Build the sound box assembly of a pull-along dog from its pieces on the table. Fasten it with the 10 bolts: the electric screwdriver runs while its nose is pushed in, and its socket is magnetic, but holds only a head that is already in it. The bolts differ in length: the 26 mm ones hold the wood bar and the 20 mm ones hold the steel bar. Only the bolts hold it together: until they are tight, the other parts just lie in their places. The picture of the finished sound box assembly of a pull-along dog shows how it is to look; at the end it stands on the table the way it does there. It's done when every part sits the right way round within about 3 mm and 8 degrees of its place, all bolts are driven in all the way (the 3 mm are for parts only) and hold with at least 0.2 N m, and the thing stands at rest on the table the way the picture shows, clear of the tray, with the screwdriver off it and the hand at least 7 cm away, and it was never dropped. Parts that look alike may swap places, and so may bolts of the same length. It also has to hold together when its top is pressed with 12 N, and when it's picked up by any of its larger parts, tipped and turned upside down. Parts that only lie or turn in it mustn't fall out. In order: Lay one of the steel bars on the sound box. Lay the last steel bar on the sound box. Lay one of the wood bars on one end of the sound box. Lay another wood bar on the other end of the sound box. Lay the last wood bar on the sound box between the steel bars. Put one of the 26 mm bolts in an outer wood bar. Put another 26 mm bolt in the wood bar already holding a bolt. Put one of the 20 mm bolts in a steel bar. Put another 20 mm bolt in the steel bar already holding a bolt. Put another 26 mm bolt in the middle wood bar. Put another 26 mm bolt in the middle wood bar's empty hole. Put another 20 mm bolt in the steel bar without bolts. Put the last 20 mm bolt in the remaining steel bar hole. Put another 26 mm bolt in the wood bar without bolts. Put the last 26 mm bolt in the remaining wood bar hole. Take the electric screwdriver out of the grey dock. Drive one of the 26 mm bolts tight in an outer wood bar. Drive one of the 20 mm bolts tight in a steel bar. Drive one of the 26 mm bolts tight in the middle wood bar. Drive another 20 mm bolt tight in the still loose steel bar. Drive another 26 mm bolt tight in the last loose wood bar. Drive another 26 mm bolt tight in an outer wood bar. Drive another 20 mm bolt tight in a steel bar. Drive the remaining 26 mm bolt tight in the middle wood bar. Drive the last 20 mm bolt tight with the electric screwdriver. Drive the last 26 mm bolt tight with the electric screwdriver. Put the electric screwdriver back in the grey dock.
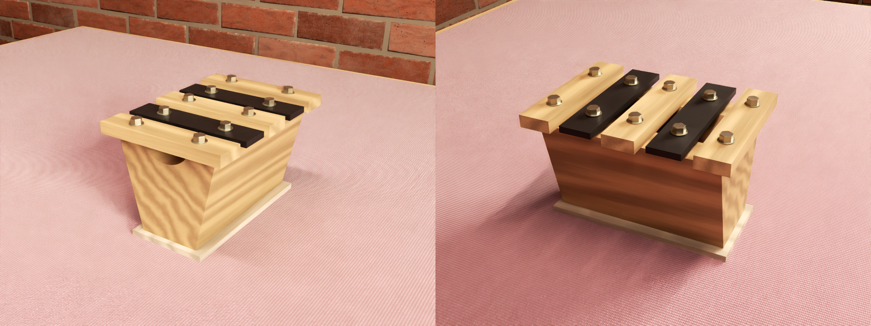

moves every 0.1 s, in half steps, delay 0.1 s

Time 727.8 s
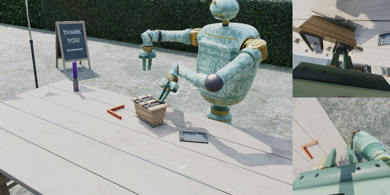C521 R498618662501600499577500564034e517568733 L520641588458578453573498432013e586598552

hold
hold
hold
hold
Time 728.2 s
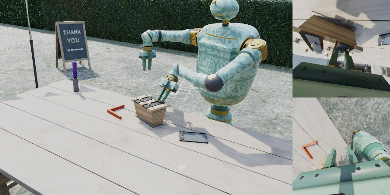C521 R498618662501600499577500564034e517568733 L520641588458578453573498432019e586598552

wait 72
L503500499500500500504
L502496501
L503490502
L504482500503500499497
L510478494507498500500
